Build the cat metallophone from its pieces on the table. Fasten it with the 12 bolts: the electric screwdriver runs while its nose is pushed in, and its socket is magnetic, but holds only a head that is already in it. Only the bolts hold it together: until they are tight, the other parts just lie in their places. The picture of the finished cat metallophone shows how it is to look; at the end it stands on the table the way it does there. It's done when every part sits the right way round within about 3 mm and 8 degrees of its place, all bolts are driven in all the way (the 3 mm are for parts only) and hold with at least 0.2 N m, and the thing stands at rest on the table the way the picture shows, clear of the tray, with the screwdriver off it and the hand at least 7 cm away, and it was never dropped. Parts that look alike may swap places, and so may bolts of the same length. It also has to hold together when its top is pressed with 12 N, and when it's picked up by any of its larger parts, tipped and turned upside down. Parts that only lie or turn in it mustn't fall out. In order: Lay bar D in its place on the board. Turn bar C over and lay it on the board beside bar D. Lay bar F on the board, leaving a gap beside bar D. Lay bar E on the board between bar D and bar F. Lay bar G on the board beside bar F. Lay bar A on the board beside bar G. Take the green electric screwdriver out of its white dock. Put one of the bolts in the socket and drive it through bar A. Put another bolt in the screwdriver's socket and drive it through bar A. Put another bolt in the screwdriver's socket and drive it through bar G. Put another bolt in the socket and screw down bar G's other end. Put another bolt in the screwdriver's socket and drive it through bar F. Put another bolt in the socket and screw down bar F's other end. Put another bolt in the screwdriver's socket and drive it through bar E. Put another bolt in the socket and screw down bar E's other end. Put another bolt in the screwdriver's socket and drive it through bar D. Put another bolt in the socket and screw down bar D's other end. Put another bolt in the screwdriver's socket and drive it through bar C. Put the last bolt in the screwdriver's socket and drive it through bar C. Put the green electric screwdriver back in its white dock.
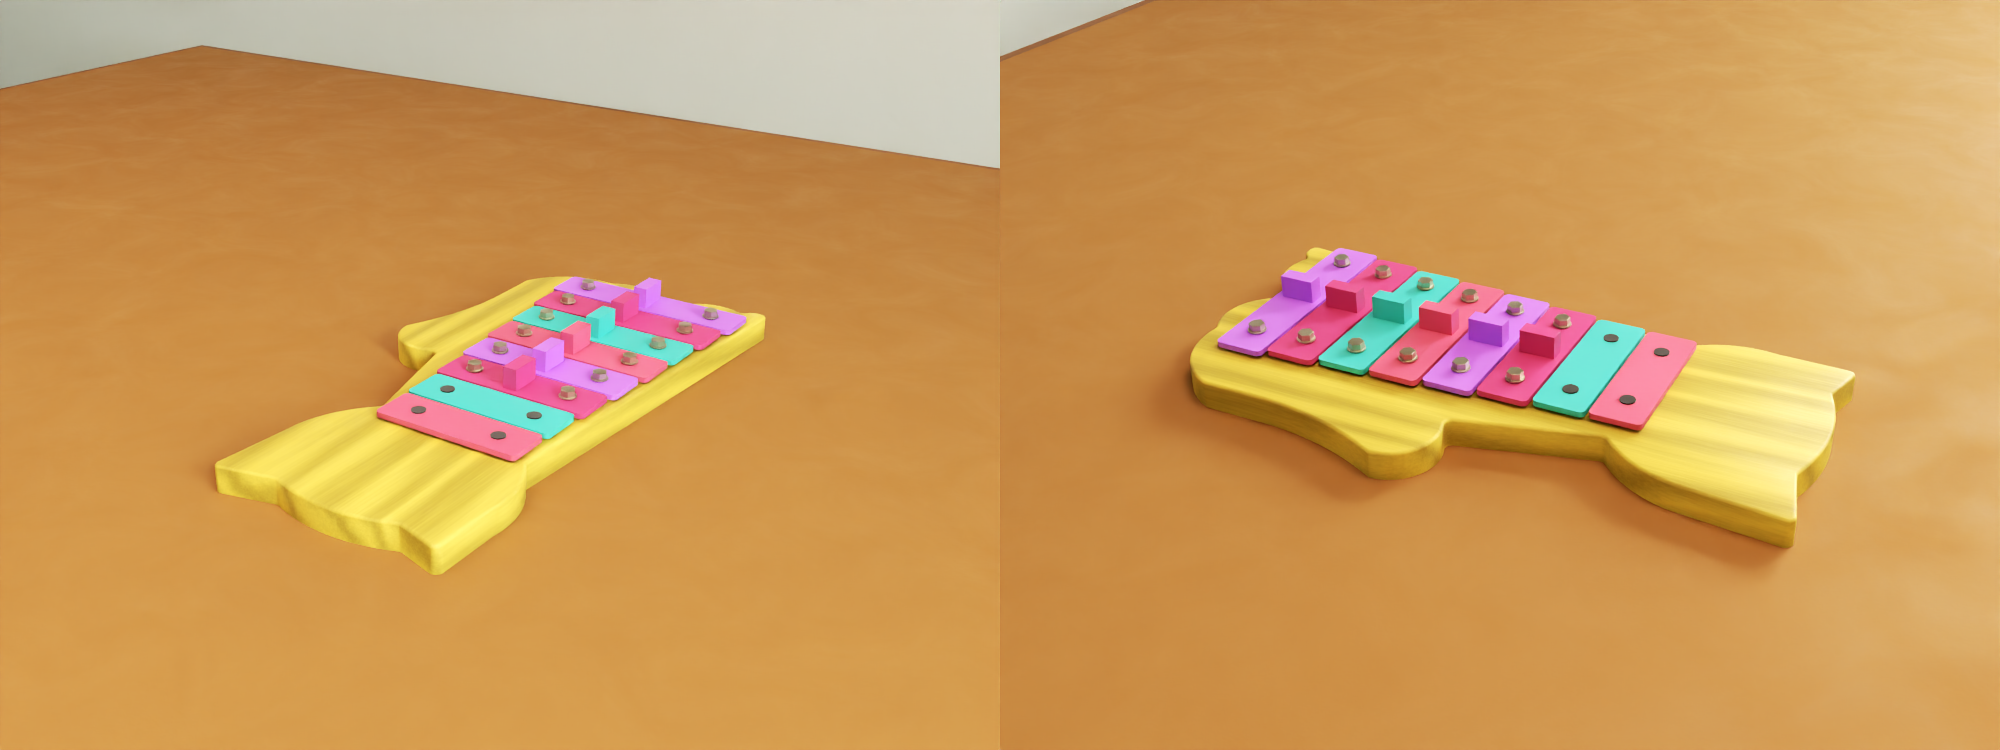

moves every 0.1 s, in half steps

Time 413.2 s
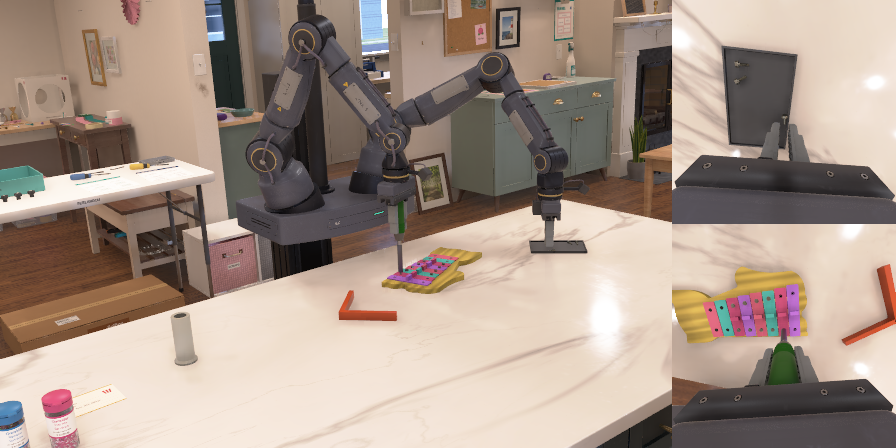C516 R529635689500600500442500418029e483514701 L633662724499600500482499402012e607549774

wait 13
L498500500
R498500502 L500502500500496500500
R498504502 L502504500500492500500
R498508502 L504508498500488500500
R498510500 L506510496500486500500
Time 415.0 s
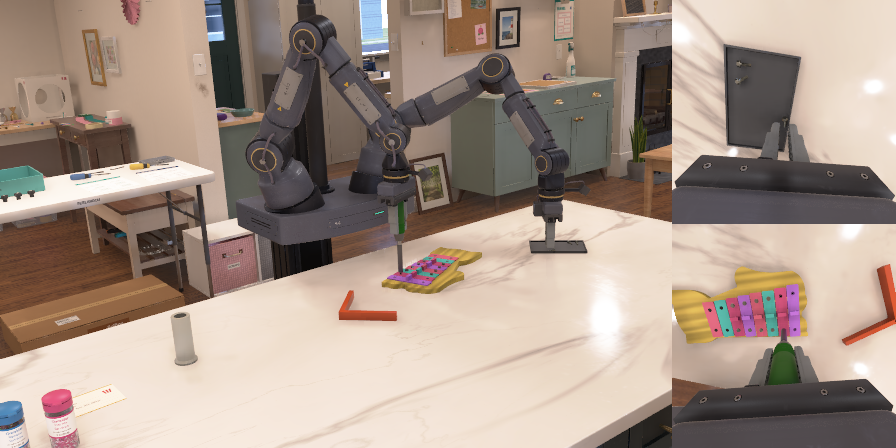C516 R529635689499600500442500418029e483514701 L634664724499600500487499401012e608550773

L504510496500490498500
L500508498500496498500
L498506500
R498506502 L498504502
L498502502
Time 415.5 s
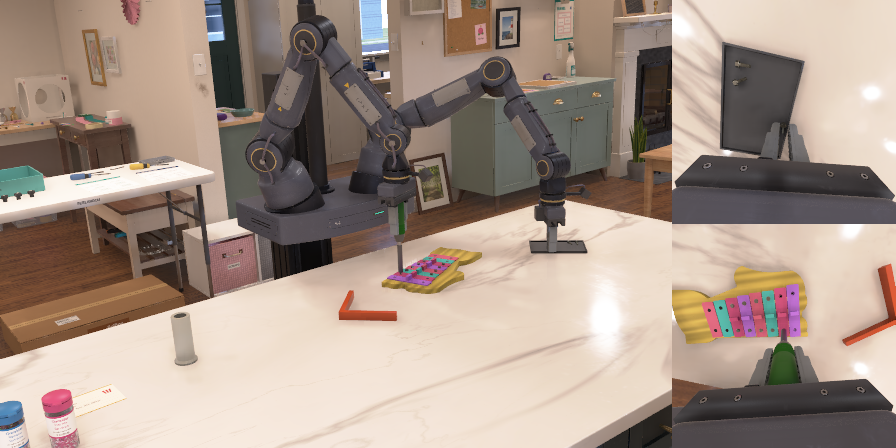C516 R529636689499600500442500418029e484514700 L635666723500600499492499400012e608552772

hold
hold
hold
hold
hold
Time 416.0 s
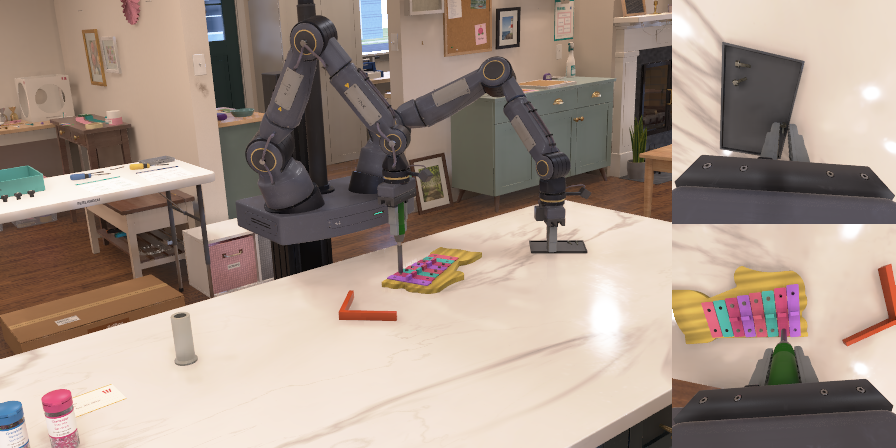C516 R529636689499600500442500418029e484514701 L635666723500600499492499400012e608552772

hold
hold
L498502502502500500497
R498506502 L498502502502500500505
R498508502
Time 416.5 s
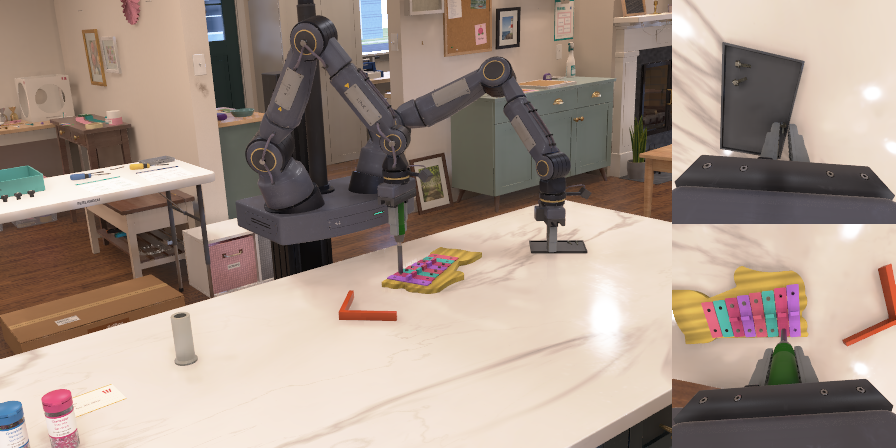C516 R529636689499600500442500418029e484514701 L635666723500600500492500400012e608552771

R498508502
R498508502 L498500502
R498508502 L498498502
R498508502 L500498504
L500498510
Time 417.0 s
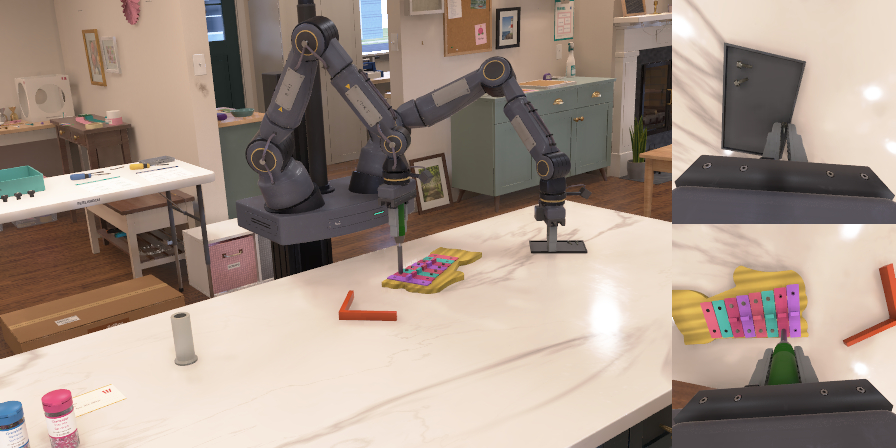C516 R529637689499600500442499418029e484515700 L635666724500600500492500400009e608552772

L502496512
L502496514
L502498514
L502498514
L502498512
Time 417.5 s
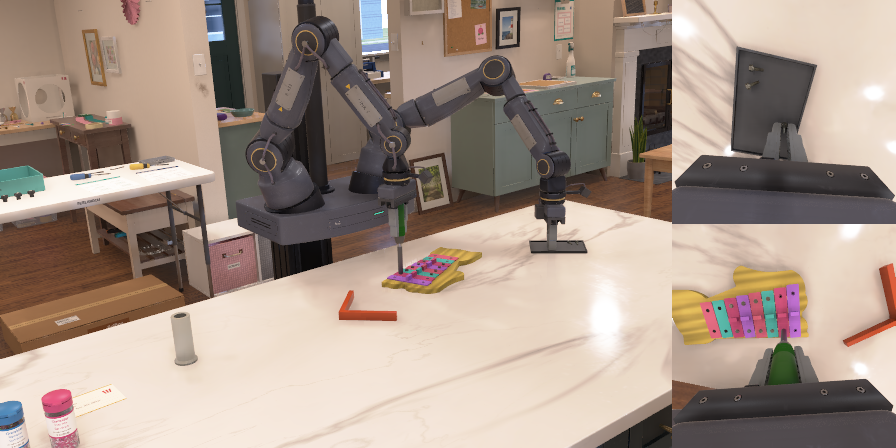C516 R529637689499600500442499418029e484515701 L636666727499600500492500400009e608551774

L500500506
L498502502
hold
L498500500500500500514
hold
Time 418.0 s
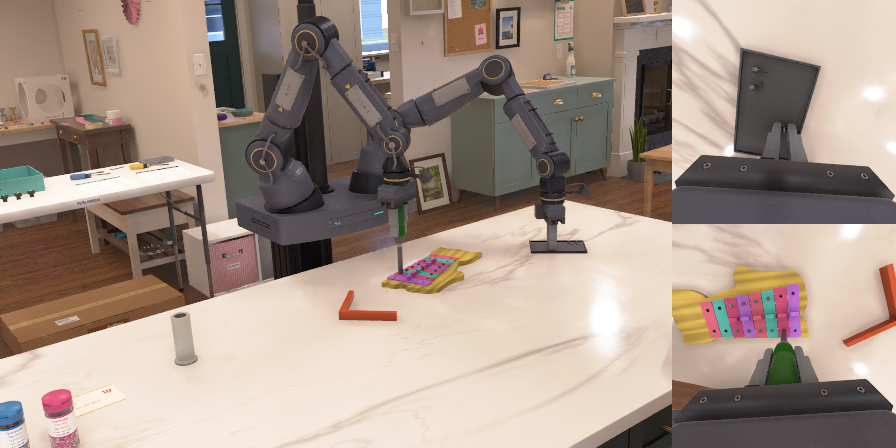C516 R529637689499600500442499418029e484515700 L636666728500600500492500400009e608551774

R496504502 L494500500
R496498502 L490500500
R496496502 L488500500
L488498500498500500488
L490500500
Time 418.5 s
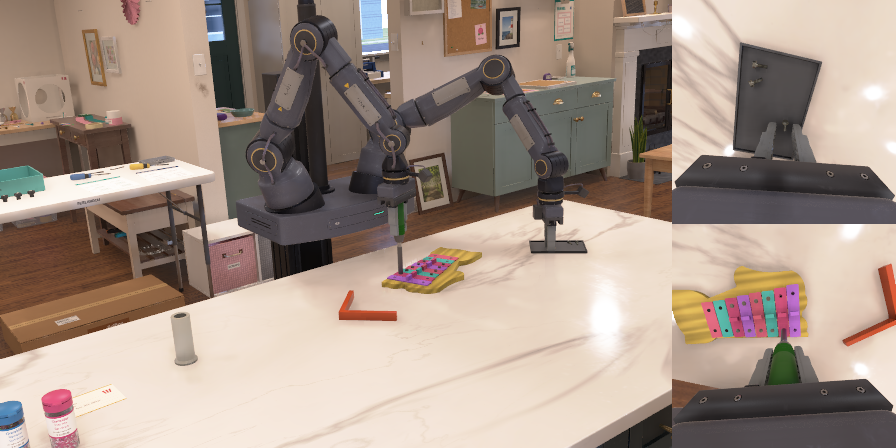C516 R529636689500600500442500418029e484514701 L635667728500600500492500400022e608550775

L492504500
hold
hold
L498502498
L498502498500500500489
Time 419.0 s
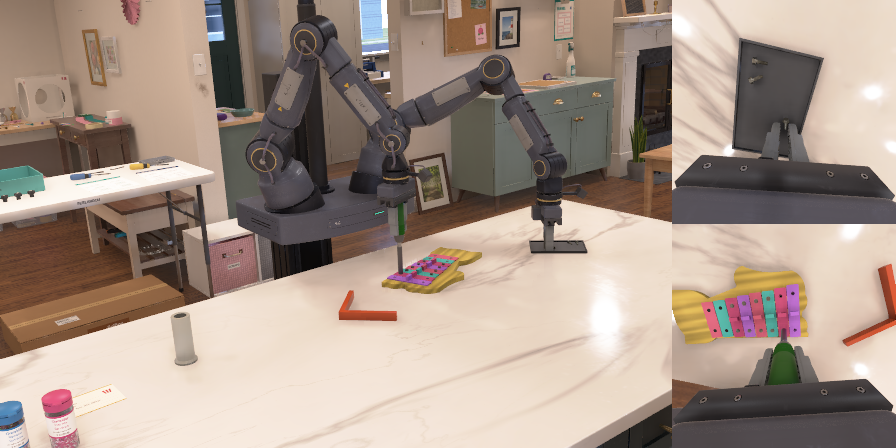C516 R529636689500600500442500418029e484514701 L634667728499600500492500400011e608551775

hold
hold
hold
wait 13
R498500502 L498496500
R498496502 L496488502
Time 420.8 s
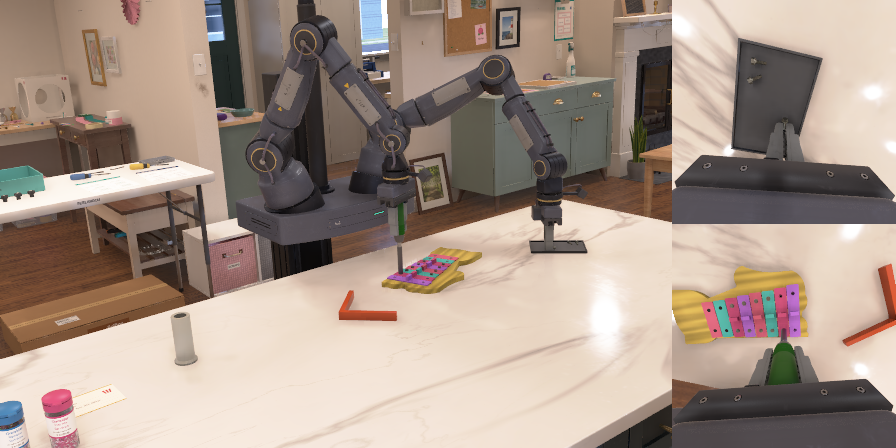C516 R529636689500600500442500418029e484514701 L634667728499600500492500400002e608551774

R498488502 L496474502500494500500
R498478502 L492464502500486500500
R498474502 L486464500500472498500
R498478502 L480470496502454496500
R504480504 L476478493504434494500
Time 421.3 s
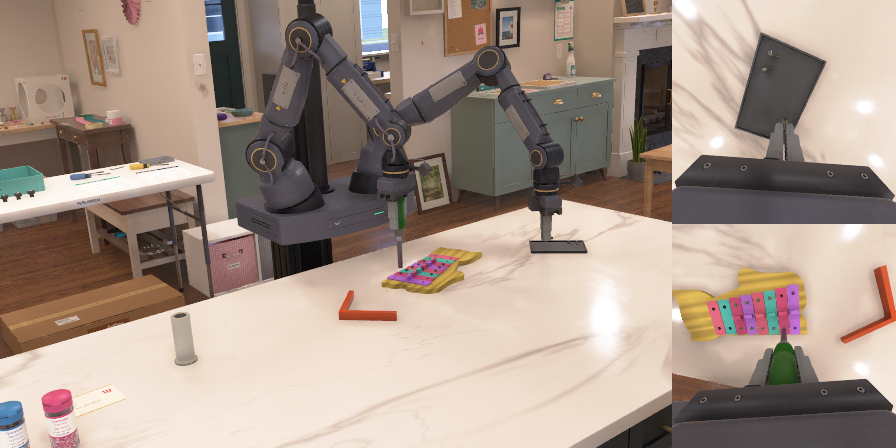C516 R529632689500600500442500418029e480512701 L632659727501600500514500401002e604543774

R512478506 L468488491504418492500
R518476510 L464496491506414492500
R520476512 L464496491508412490500
R526474513 L462494493510408490500
R528470513 L458494495514408490500
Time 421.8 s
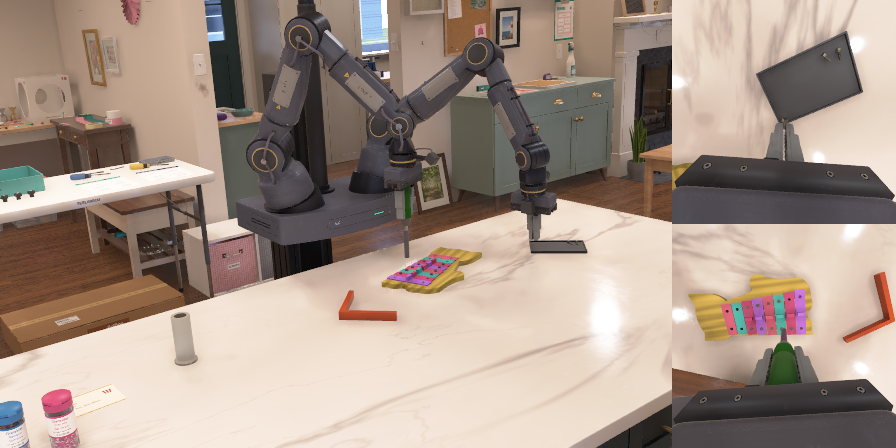C516 R534626692500600500442500418029e480511704 L623658725505599509582501443002e596536760

R534468517 L456494495518410492500
R540470519 L456494493522412495500
R543470523 L452492495524412499500
R543472525 L450492493526414503500
R543472525 L446492491528412509500
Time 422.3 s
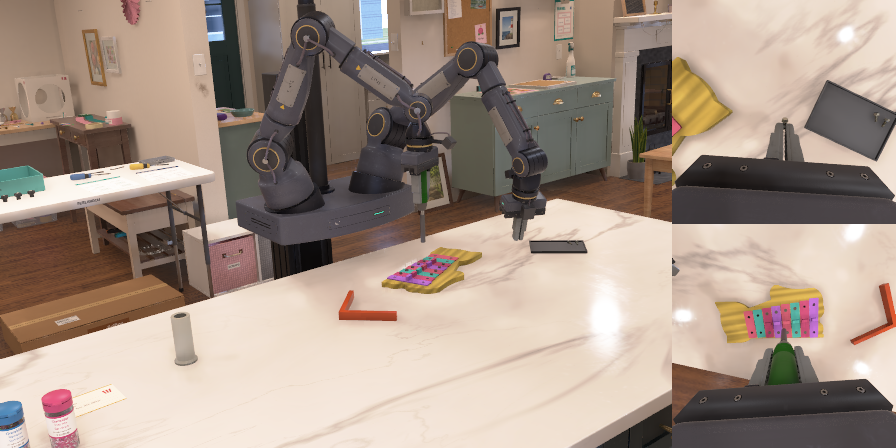C516 R546618697499600500442500418029e484512707 L610656723491595531597502524002e588538745

R543470523 L444492491528414513500
R543470523 L440490489528416519500
R541472523 L436490484527416527500
R539476521 L434490480525418535500
R538478517 L435488476521422539500
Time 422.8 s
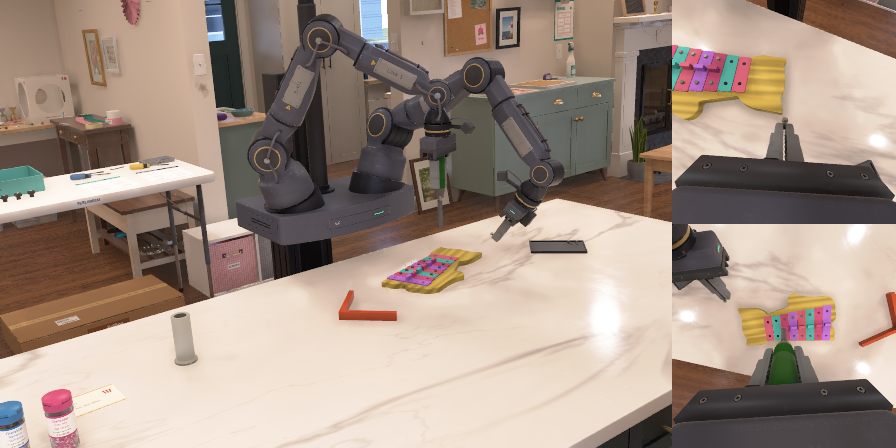C516 R558611703500600500442500418029e490514711 L594654719446578530550502587002e593548741

R532484515 L431486472515424544500
R526492515 L431484470509428550500
R520496512 L429480470505430560500
R516498508 L431478468498436566500
R510502506 L435478470490448564500
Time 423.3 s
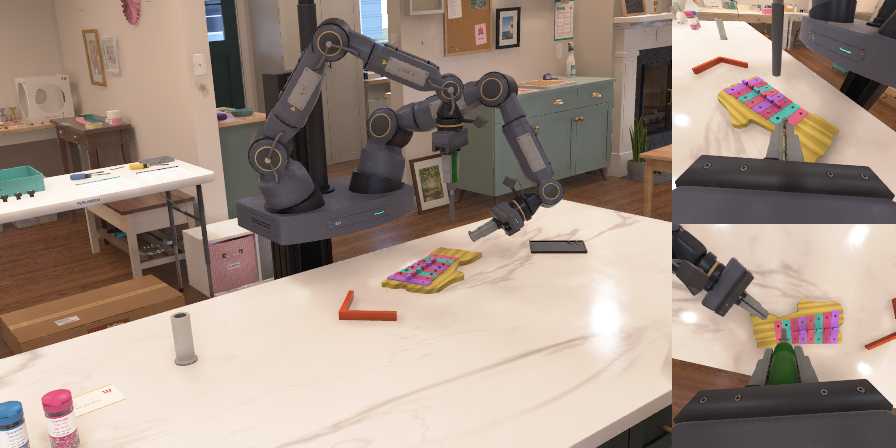C516 R566609706500600500442500418029e495517713 L576649711408537486485500599002e604560750

R504508504 L443478475487460558500
R500508500 L456482481487472544500
R498506498 L470486489491484530500
R496504500 L482492496494492516500
R496502502 L494498500498498506500
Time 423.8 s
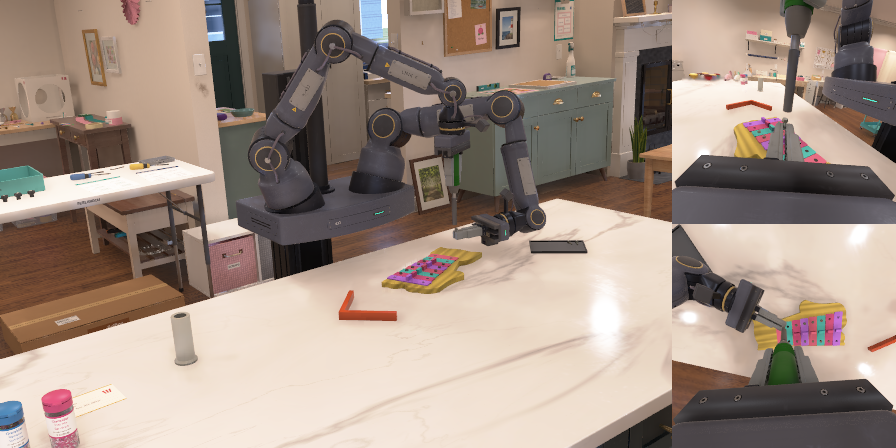C516 R566611707500600500442500418029e496518713 L567646706407501462462499593002e610573757

R498500502
hold
hold
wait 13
R498500500
R498506498
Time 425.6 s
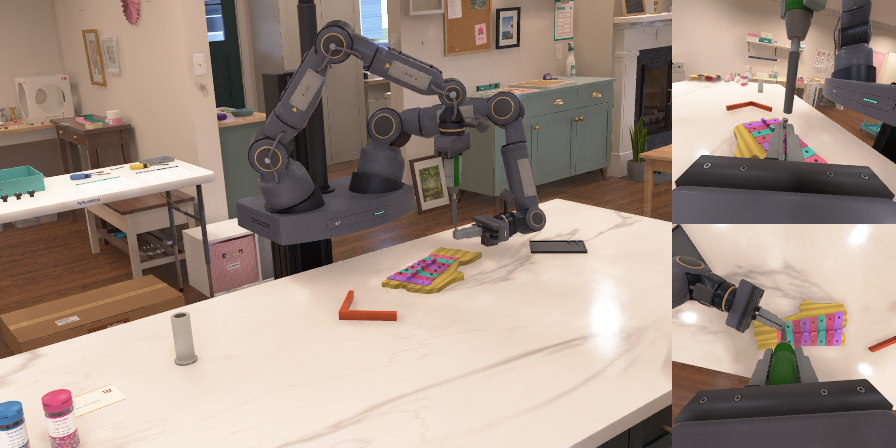C516 R567612707500600500442500418029e497518713 L567646706407500463463499593002e610573757

R500510498
R500510498
R498506500
R498502500 L496496500
R498500500
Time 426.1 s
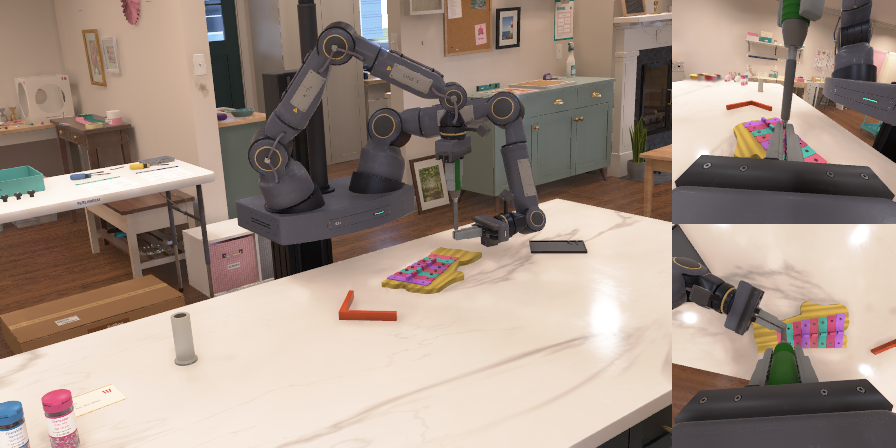C516 R567614706500600500442500418029e498519712 L567646706407500463463499593002e610573757

R502502502 L498496500498500500500
R502502502
R502500502
R502500502 L496494502500500498500
R500502502 L496496502504500490500
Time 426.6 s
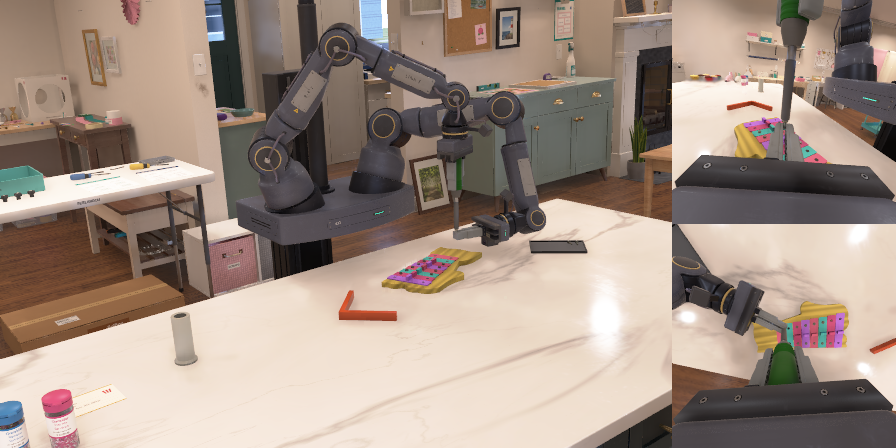C516 R568614706498600500442499418029e499520713 L567646706407501462462500593002e610573757

L496496502508500480500
R498504502 L498496502511500476500
R498504502 L498496502509500476500
R498506502 L498496500504500484500
R498508500 L496496500
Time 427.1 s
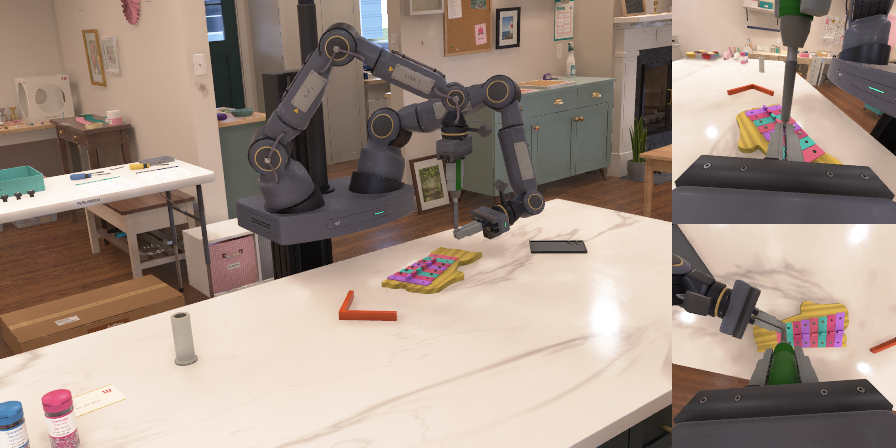C516 R568614707499600500442499418029e499520713 L567646706410521463462500592002e608561757

R498510500
R498510500
R498510502
hold
R498502500 L498494502500500502500
